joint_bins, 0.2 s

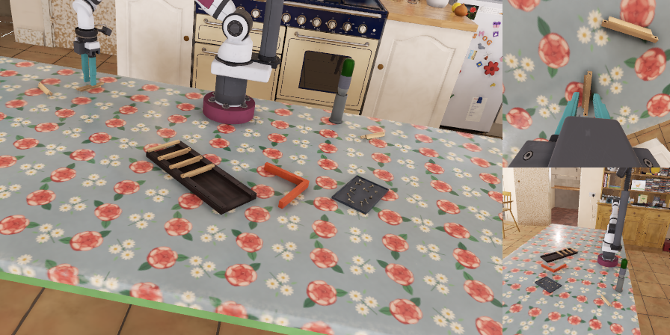R joints 91 53 81 -15 54 -73, -11 -480 31, 0 0 -100, -52 -85 0, 27. Camera 1395 191 644, -86 -6 -51, -13 98 12

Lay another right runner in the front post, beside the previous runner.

128 132 128 129 124 129 107
